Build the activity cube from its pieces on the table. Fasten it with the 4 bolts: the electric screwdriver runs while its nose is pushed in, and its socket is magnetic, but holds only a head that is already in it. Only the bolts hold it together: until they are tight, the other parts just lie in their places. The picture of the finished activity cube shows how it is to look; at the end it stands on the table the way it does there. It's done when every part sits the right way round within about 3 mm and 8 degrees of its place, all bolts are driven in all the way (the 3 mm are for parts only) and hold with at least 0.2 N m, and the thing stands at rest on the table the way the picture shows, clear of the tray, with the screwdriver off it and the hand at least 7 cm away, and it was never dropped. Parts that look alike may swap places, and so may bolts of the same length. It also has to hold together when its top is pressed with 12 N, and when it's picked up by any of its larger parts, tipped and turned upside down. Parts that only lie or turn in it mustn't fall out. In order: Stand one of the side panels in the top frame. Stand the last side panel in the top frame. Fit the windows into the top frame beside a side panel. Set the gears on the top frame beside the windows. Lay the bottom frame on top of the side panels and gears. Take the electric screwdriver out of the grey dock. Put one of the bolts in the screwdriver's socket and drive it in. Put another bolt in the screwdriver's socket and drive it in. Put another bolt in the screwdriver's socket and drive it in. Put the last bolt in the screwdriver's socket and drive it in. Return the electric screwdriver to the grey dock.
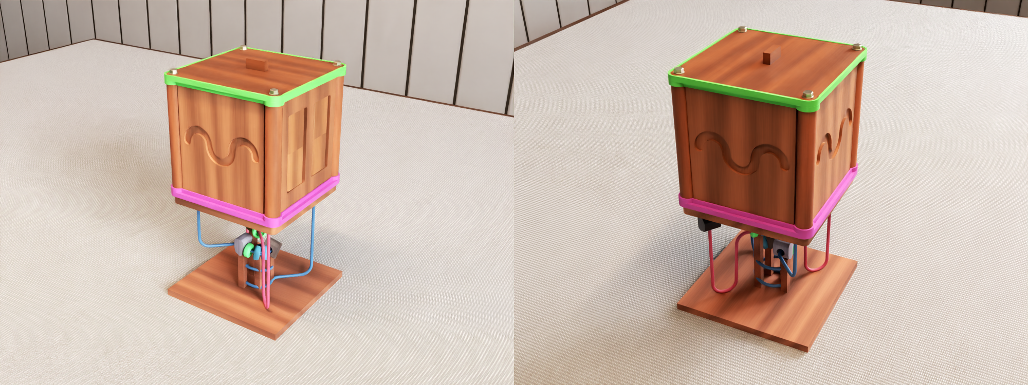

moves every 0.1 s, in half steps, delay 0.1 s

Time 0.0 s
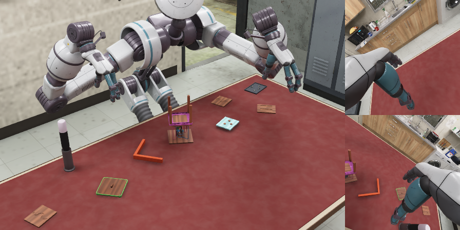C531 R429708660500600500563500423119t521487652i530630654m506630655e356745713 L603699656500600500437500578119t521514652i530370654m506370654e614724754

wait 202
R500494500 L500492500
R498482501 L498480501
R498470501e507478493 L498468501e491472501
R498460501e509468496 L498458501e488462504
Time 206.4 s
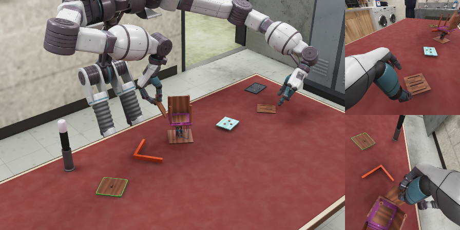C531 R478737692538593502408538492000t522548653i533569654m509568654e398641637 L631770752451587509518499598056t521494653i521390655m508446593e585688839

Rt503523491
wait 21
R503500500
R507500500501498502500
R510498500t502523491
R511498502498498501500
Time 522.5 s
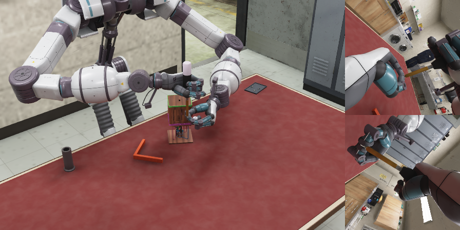C531 R527695631580502440560501580000t547575629i529548584m507547583e355693646 L511734642409499458459484590000t524450633i528435636m509445586e569723801

hold
R500496500
hold
hold
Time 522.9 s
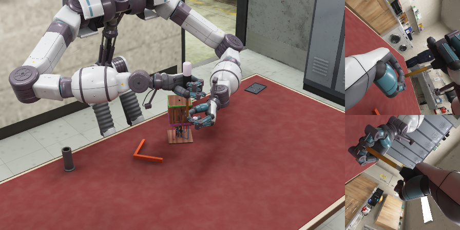C531 R527695630580502440560501580000t547575629i529548584m507547583e355693646 L511734642409499458459484590000t524450633i528435636m509445586e569723801

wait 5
Rm501508490 Lm500500499
Lm500500498
Lm500500497
Lt501497498
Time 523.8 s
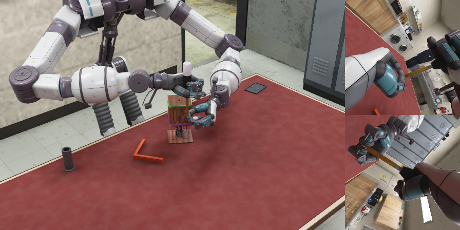C531 R527695630580502440560501580000t547575629i530548584m508547583e355693646 L511734642409499458459484590000t524450633i528435636m509445584e569723801

R500496503
R500492503m500508490 Li500502499
R498488501 Lt501498498m500500501
R500486500 Lm500500502
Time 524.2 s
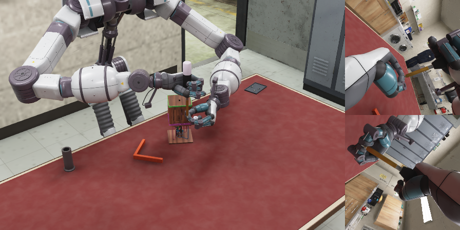C531 R527694631580502440560501580000t547575629i530548584m508548583e355693646 L511734642409499458459484590000t524450633i528435636m509445583e569723801

R500488500
Lm500500502
hold
Lt500498499
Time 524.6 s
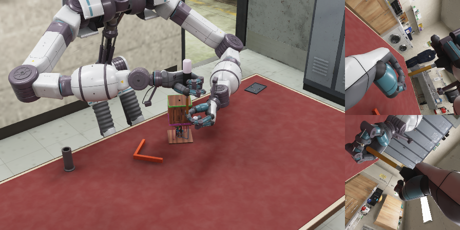C531 R527692630580502440560501580000t547575629i530548584m508548583e355692646 L511734642409499458459484590000t524451633i528435635m509446585e569723801

hold
Lm500500501
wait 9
Rm500508490
hold
hold
Lt501496498
Li501503499
hold
hold
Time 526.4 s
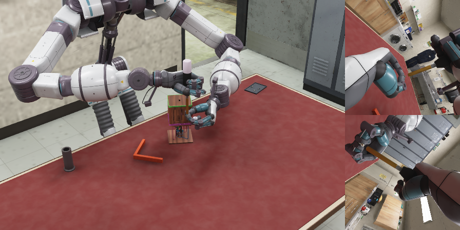C531 R527692630580502440560501580000t547575629i530548584m508548583e355692646 L511734642409499458459484590000t524450633i528435636m509446586e569723801

hold
hold
hold
Ri501507490
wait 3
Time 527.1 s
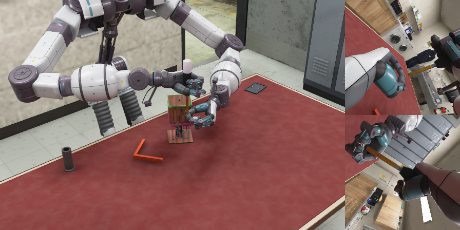C531 R527692630580502440560501580000t547575629i530549584m508548583e355692646 L511734642409499458459484590000t525451633i528435636m509446586e569723801

hold
hold
Ri501506489
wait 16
R498500501501502502500
R498504501501504502500
R499508498501506502500
R499506498501506502500
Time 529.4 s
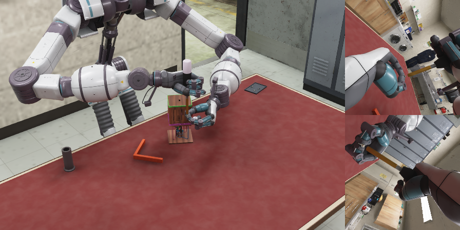C531 R527693631579502439561501579000t547575629i530548584m508548583e355695647 L511734642409499458459484590000t525451633i528435636m509446586e569723801

R499504498m500507489
hold
R500502500
R498506501
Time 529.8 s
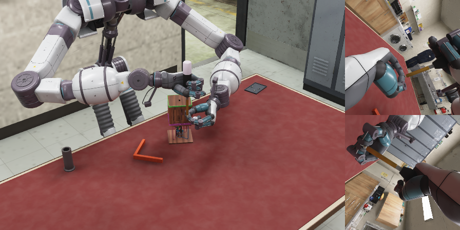C531 R526694630578502437563501578000t547575629i530548584m508547583e356700649 L511734642409499458459484590000t525451633i528435636m509446586e569722801

R498506501
R500504500
R500502500
R500498500
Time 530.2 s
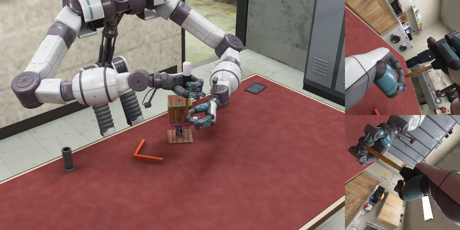C531 R526695630578502437563501578000t547575629i530548584m507547583e356701649 L511734642409499458459484590000t524450633i528435636m509446586e569723801

hold
hold
Ri500506489
Rm500508490
hold
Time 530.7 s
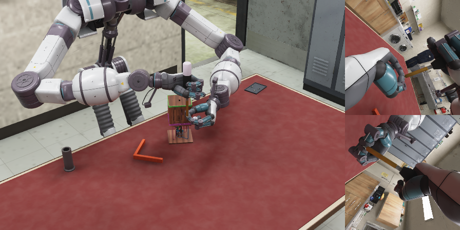C531 R526695630578502437563501578000t547575629i529548584m507547583e356700649 L511734642409499458459484590000t524450633i528435636m509446586e569723801

Lt502496498
hold
R498498501500500500500i501506489 Lm500500499
Lm500500498
Lm500500497
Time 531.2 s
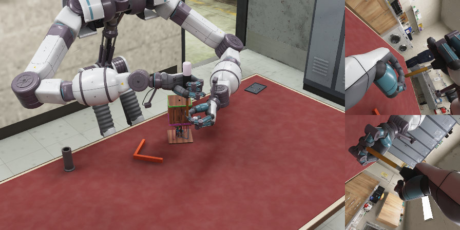C531 R526695630578502437563501578000t547575629i529548584m507548583e355701649 L511734642409499458459484590000t524450633i528435636m509446586e569723801

Li500502499m500500497
R500496500
R500494500 Lt501497499
R500490500m501508490 Lm500500501
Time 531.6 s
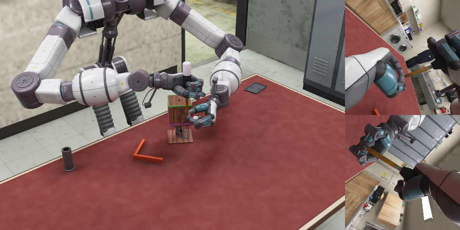C531 R526695630577502437563501578000t547575629i529548584m507548583e355701649 L511734642409499458459484590000t524450633i528435636m509446583e569723801

R501488502 Li500501499m500500502
R500486503
R500490503 Lt501498499m500500502
hold
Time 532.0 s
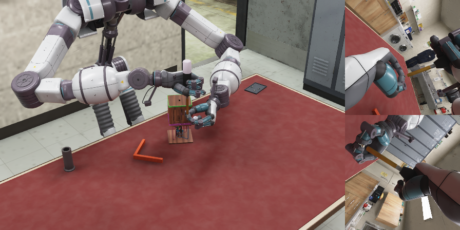C531 R526693630578501437563501578000t547575629i529548584m508548583e356700649 L511734642409499458459484590000t524450633i528435636m509446584e569723801

R500498500
hold
Lm500500501
hold
Ri501506488m500508490
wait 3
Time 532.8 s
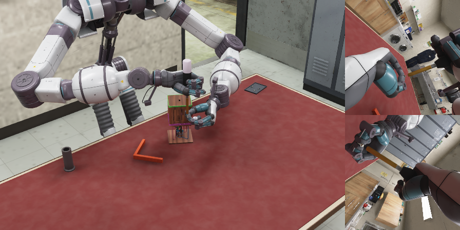C531 R526692630578501437563501578000t547575629i529548584m508548583e356700649 L511734642409499458459484590000t525450633i528435636m509446586e569723801

hold
hold
hold
hold
Ri501506489
hold
hold
hold
Lt501496498i501504498
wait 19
Rm499508489
hold
hold
hold
Rm500508490
hold
hold
Rm501508490
hold
R500502500
R500504500
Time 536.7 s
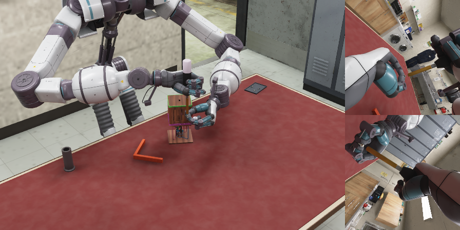C531 R526692630578501437563501578000t547575629i529548584m508547583e356700649 L511734642409499458459484590000t525450633i528435636m509446586e569723801

R500506500
R498506501
R498504501
R500502500
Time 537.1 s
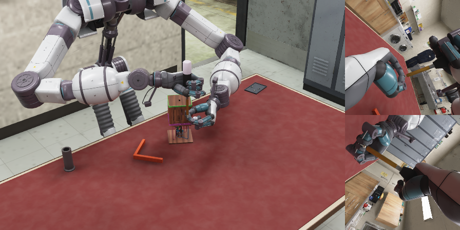C531 R526694630578501437563501578000t547575629i530548584m508547583e356700649 L511734642409499458459484590000t525450633i528435636m509446586e569723801

R500502500
R500504500
R500504500
R500504500
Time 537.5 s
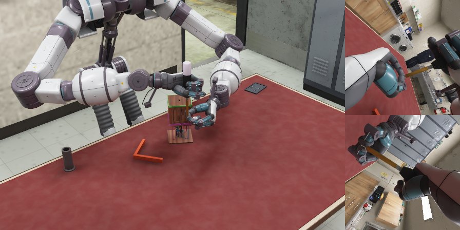C531 R526695630578501437563501578000t547575629i530548584m508547583e355701649 L511734642409499458459484590000t525450633i528435636m509446586e569723801

R500498500
hold
hold
Rm500508490
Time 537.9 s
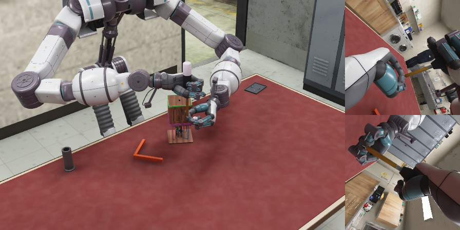C531 R526695630578502437563501578000t547575629i530548584m508547583e356701649 L511734642409499458459484590000t525450633i528435636m509446586e569723801

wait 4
Lm500500499
Lm500500498
Lm500500497
R500498503i501507490 Lt501497498i500503498
R500496503 Li500503499
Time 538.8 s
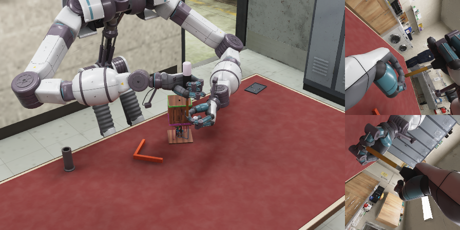C531 R526695630578501437563501578000t547575629i530548584m508547583e355701649 L511734642409499458459484590000t525450633i528435636m509446584e569723801

R500494500 Li500502499
R500490500
R498488501 Lt500498499m500500501
R498488501
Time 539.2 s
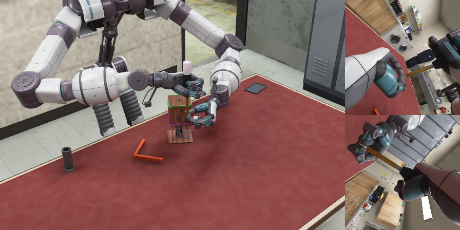C531 R526693630578501437563501578000t547575629i529549584m508548583e356700649 L511734642409499458459484590000t524450633i528435636m509446583e569723801

R500490500 Lm500500502
hold
Ri501506489 Lt501498499
Lm500500501
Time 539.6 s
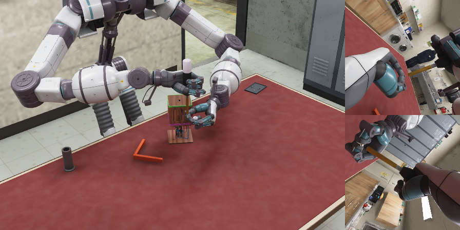C531 R526692630578501437563501578000t547575629i529549584m508548583e356700648 L511734642409499458459484590000t524450633i528435636m509446585e569723801

hold
R498498501
hold
hold
hold
Lm500500501
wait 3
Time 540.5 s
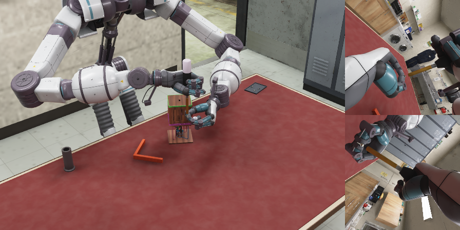C531 R526692630578501437563501578000t547575629i530548584m508548583e356700648 L511734642409499458459484590000t525450633i528435636m509446587e569723801

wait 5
Lt500497498i500503498
Lt501496498
Li501503498
hold
hold
hold
hold
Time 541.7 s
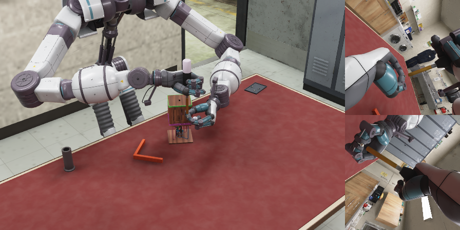C531 R526692630578501437563501578000t547575629i530548584m508547583e356700648 L511734642409499458459484590000t525450633i528435636m509446587e569723801

hold
hold
hold
Rm500507489
hold
hold
hold
hold
hold
hold
hold
hold
Rm500508490
hold
Ri500506489
hold
hold
Ri501506489
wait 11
R500500500
R500504500
R500506500
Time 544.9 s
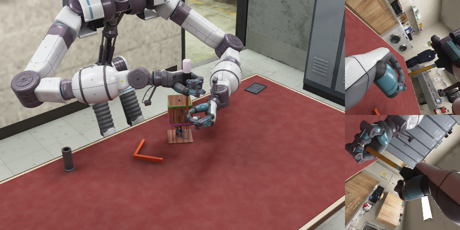C531 R526692630578501437563501578000t547575629i529548584m507547583e356700648 L511734642409499458459484590000t525450633i528435636m509446587e569723801

R501508502
R501506502
R500504500
R500502500
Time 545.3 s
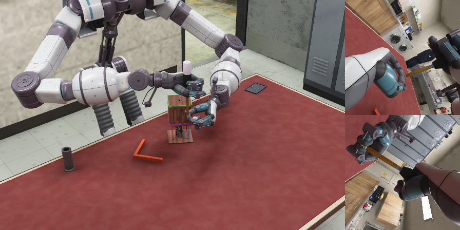C531 R527694630578501437563501578000t547575629i529548584m507547583e356700649 L511734642409499458459484590000t525450633i528435636m509446587e569723801

R500502500
R500504500
R500504500m501508490
R500498500i502506489
